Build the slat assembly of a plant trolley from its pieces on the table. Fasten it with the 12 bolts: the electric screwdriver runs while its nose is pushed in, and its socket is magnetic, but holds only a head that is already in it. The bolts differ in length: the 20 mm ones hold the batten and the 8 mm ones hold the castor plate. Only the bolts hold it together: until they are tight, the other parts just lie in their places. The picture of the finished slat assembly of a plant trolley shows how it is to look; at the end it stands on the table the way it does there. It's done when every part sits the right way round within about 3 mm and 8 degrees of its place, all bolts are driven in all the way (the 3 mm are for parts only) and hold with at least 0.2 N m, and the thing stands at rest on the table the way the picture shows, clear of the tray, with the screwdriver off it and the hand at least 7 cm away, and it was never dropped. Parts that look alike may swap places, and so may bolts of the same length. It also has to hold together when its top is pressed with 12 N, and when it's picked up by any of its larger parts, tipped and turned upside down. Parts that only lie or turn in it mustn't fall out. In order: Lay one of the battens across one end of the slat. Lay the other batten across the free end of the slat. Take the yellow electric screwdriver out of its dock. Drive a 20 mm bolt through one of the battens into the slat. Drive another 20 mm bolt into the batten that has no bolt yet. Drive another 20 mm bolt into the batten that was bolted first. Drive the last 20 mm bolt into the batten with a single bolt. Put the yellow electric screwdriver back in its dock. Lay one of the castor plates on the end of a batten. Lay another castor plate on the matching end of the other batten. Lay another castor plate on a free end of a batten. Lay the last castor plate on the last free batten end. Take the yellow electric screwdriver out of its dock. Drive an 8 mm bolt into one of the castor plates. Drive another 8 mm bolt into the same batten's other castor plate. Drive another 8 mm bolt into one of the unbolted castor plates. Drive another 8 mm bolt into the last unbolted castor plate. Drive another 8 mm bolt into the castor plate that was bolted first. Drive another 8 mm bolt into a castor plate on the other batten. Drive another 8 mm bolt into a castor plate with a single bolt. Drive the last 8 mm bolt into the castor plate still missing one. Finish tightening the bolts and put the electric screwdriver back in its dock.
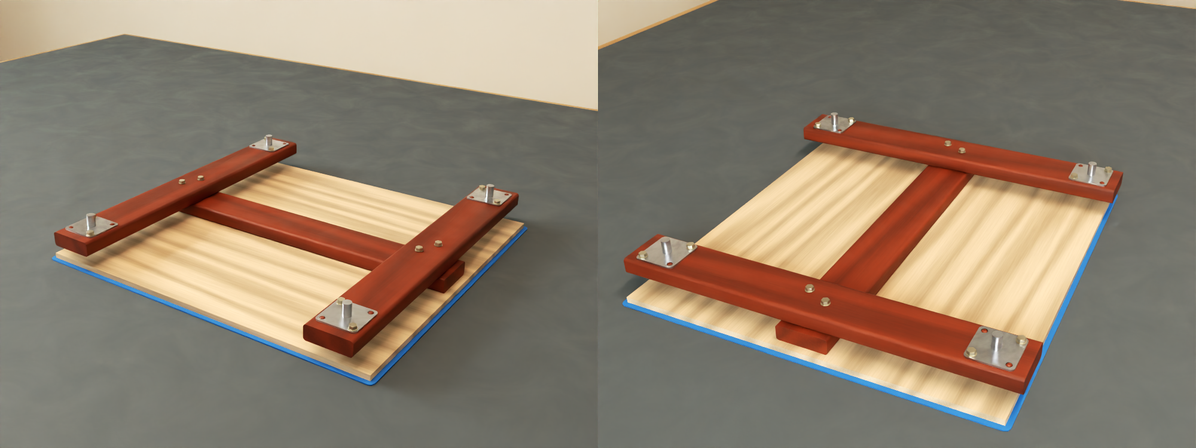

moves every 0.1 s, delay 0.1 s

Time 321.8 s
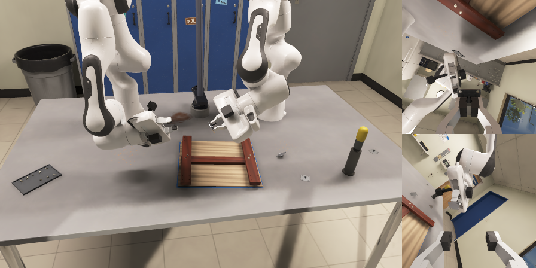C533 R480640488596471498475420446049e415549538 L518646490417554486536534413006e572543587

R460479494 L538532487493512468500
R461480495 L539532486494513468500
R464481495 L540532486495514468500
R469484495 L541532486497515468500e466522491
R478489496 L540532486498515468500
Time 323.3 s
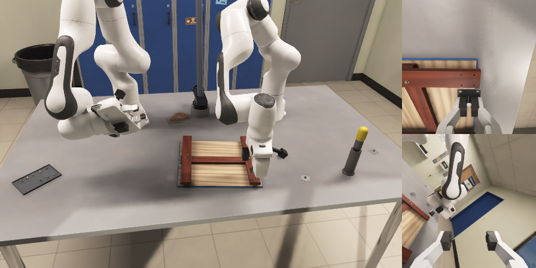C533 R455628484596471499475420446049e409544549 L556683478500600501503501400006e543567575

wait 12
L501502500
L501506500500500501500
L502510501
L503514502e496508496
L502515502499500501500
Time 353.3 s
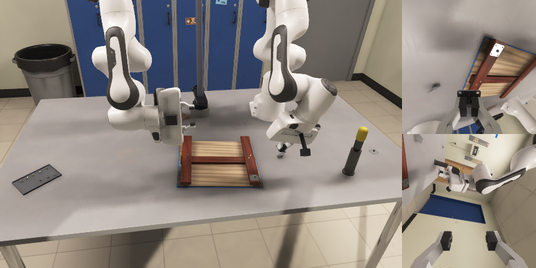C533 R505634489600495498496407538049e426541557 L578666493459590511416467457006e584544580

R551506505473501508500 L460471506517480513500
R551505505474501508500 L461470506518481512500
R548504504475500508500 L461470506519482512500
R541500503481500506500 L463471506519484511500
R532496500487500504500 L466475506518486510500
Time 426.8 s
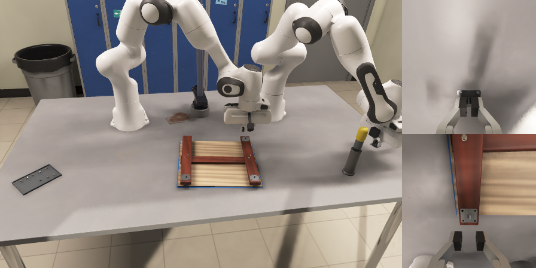C533 R556682543502600499400502499020e467556560 L698688536500600501541501409006e611562555

L480457495499497506500
L476454494499496507500
L474453492500496508500
L474453492500497509500e488473540
L473453493500497509500
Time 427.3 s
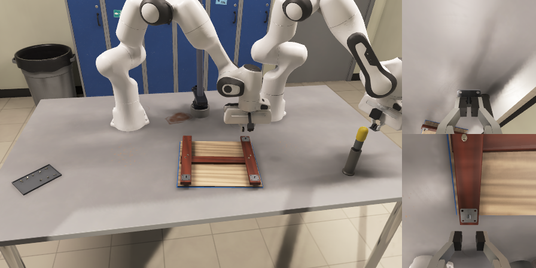C533 R556682543502600499400502499020e467556560 L686664533488599499546504411006e602546574

L474455494499496508500e500477551
L478463496500497507500e498485539
L480470497501498507500e485494515
L479467496501498507500
L477459495500497507500
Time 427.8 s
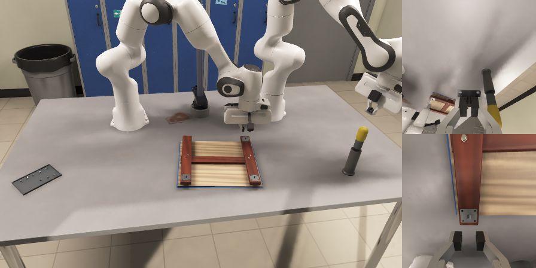C533 R556682543502600499400502499020e467556560 L675646530477597497550509414006e599540589

L474454494500496508500
L471454493500496510500
L468460492500496511500
L462470491500495513500e482502504
L456480489501494514500
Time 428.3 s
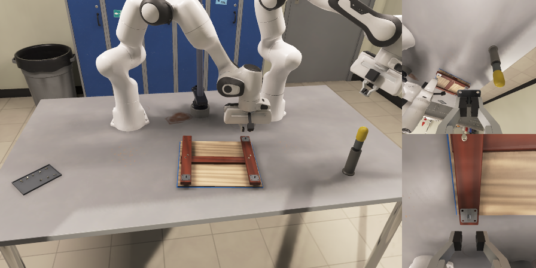C533 R556682543502600499400502499020e467556560 L658623527461592494555518419006e578542586

L451490488501494516500
L447496486501494517500e489501506
L446498487502494518500
R500498500 L446498487502494517500
R500495499500501499500 L446498487502494517500e488502506
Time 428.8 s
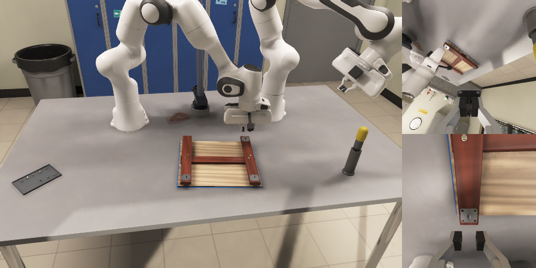C533 R556682543502600499400502499020e467556560 L634621521439579491557535426006e572543588

R499488495500503497500 L446498487502494517500
R497479489500507494500 L447499487503494518500
R494471482500513490500 L447499487503495517500e493500508
R491465475501518487500 L447499487503495517500
R489463469502522484500 L447499487503495517500
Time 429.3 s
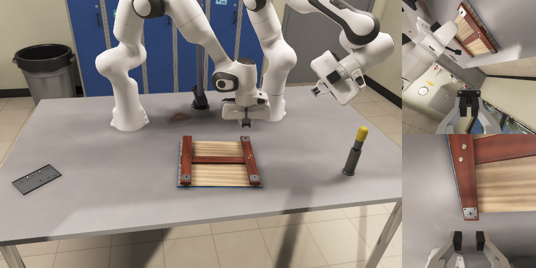C533 R553670536516599498403516517020e458549562 L603620513418556487549557435006e566544592

R489462467504523482500 L447501487504496517500
R490462469505523482500 L449505487504496517500e502498506
R490461468506522481500 L451512488504496516500
R490462468507521482500 L454518489503497515500
R489464468509520483500 L457523489503497514500
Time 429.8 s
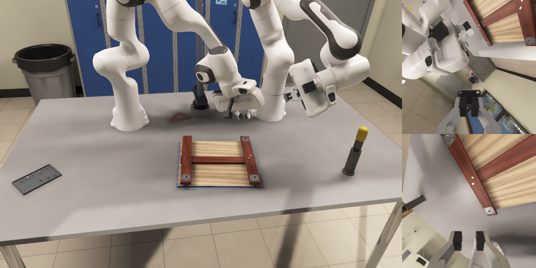C533 R547650519546588494429541557020e443542566 L577625506406531486533574442006e568543594

R491466472509518483500 L461525490504497513500
R492469475509516485500 L463524491504498512500e528497484
R495472479509513487500 L464522491503498511500e509505478
R500478483508510489500 L464523490503498510500
R505484488506507492500 L464525490504498511500
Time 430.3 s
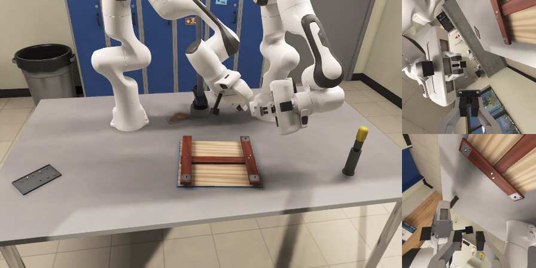C533 R544634506566574491460546579020e437539570 L557636501402510485517584448006e575544583

R508492494503504496500 L470521492503498510500
R508497499 L479515495502499507500e480517482
R506500501 L489508497501499504500
hold
R500500500500500500500
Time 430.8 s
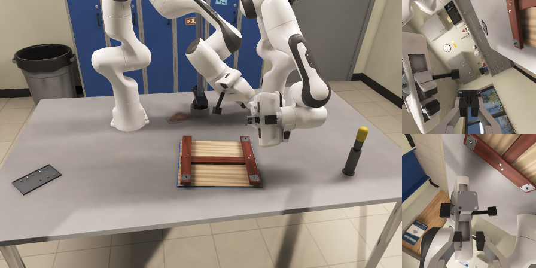C533 R547632505569572491464545582020e438540569 L547643499401499484508587451006e567551575

R500500501 L500501500
hold
hold
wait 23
R498500499 L501500500
R494500499 L504500501499500499500
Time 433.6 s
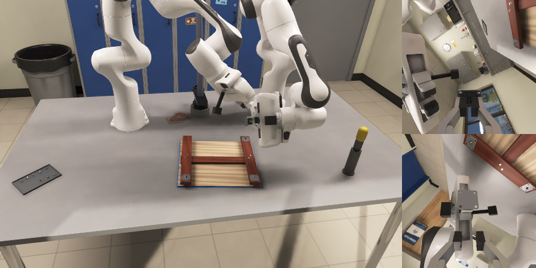C533 R547632505569572491464545582020e438540569 L547643499401500483508587451006e567551575

R486501497501501500490 L504501503495500497500
R476502496502502501500 L502503506489501494500
R466505495504504502500 L496506508481502489500e497494513
R459509495506506503500 L490508511474503485500
R453513495508509503500 L484509513470504483500e499489525
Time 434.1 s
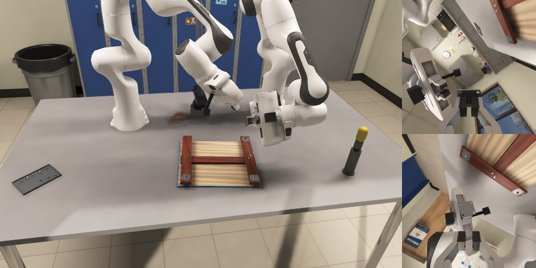C533 R533634503566574491468539586010e433538575 L546646502402510484518568429006e567548580

R450515494510511504500 L482509512468505482500
R449516495511511505500 L481509512468507482500e501490527
R448516495510511505500 L482509512469509482500
R448516496510512505500 L482510513470511481500e495494525
R449516495510512505500 L482510512470512481500
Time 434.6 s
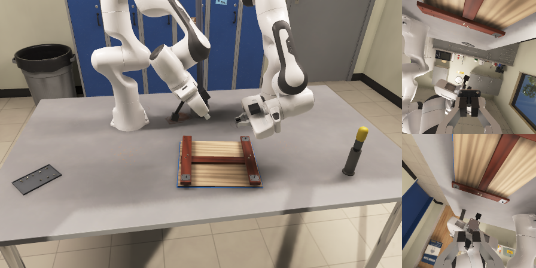C533 R506642500559580492485521597010e427536583 L537651509407533485519509402006e566544593

R449516495509512505500 L482510512470514482500e482501527
R449516495508512506500 L482509512471515483500
R449516495508512506500 L482509513471517483500
R448516494509513505500 L482510513472518483500e472512532
R448515494508513505500 L482510513473519483500
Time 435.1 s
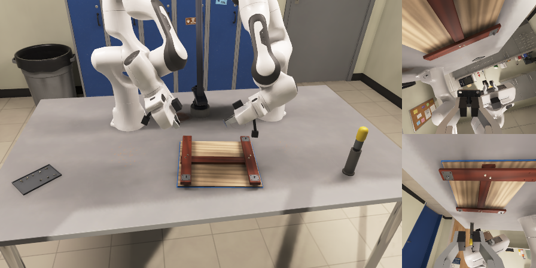C533 R479651497550586493507504600010e425536587 L528656515417555487484455412006e555547608

R448516495508513506500 L482510512474521483500
R448516495507513506500 L482509512475522483500
R448515495507514505500 L482509512477523483500
R449515496507514505500 L482509513478524483500
R450516496507514506500 L483509513479525484500e481522530
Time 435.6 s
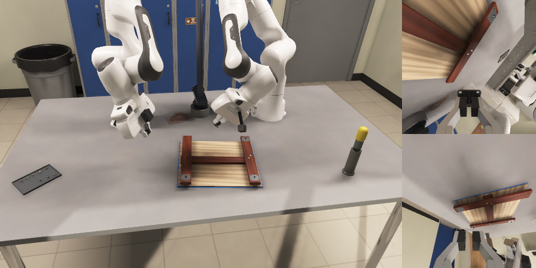C533 R454658494541591494529493596010e423536585 L519660520431572490441436450006e545554621

R450516495506513506500 L483510513480527484500
R449516495505513506500 L483510512481528484500
R448516495505514506500 L482509513483529485500
R449516495505515506500 L483509513484530485500e490521522
R449515494505514506500 L483509512485531485500
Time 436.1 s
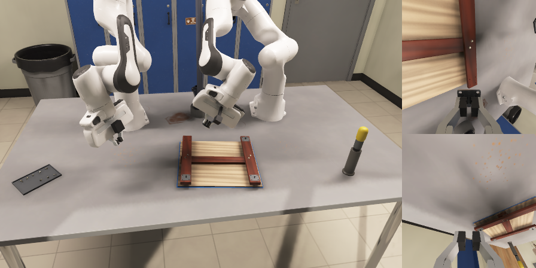C533 R424667491530595495555487582010e420536574 L509666528452588493413454517006e536567637

R449515495505514506500 L483509513487531485500e496512514
R448515495504515506500 L483508513489532486500e501502505
R448515494504515506500 L483508512490533486500e504493498
R448515493503514506500 L483509512492533486500e504492494
R448516494503514506500 L482509512493533487500e503492493
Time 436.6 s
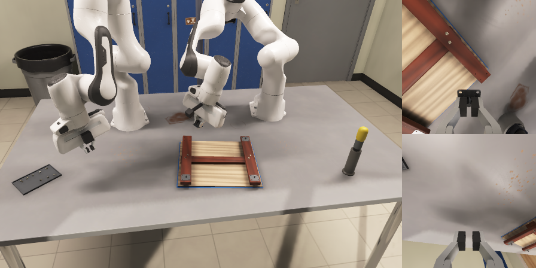C533 R397675488520598497576487564010e412539562 L500670534475597497434485573006e535568639

R448516495503515506500 L483509513495534487500e501496494
R448515494503515507500 L483508513497535487500e500496492
R448515494502515507500 L485510511498532488500e499496489
R448515494502515506500 L486512509499527490500e498496487
R450515495501514506500 L490514507499519493500
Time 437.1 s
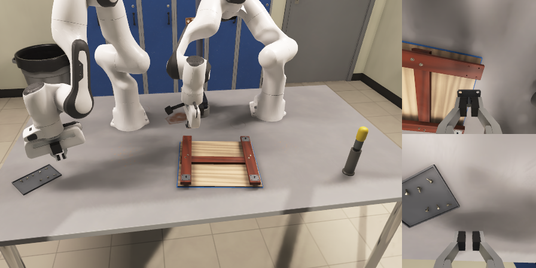C533 R369683486509600499591493540010e403545549 L492676540497600501486499599006e535566634

R452515494501514506500 L494516504500511497500e494504492
R459516495501512506500 L498517502500505499500e495502490
R470517497500509504500 L500512500e498498489
R482515498500505503500 L500507501
R492512499
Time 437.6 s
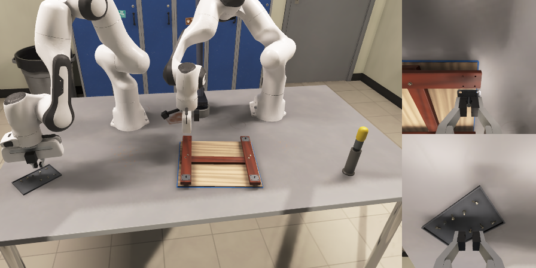C533 R350692484501600500598499521010e396552539 L490683541500600501497499600006e533567630

R498507498
hold
hold
hold
L500500500500501499500
hold
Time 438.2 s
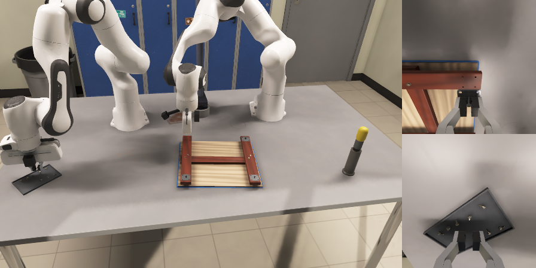C533 R349694483500600500598500521010e395553537 L490683541500600501497499600006e533567630

L500500500500500500500
L500500500
hold
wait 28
R500502500500502500500 L500503500
R500504500500505500500 L500507500500500499500
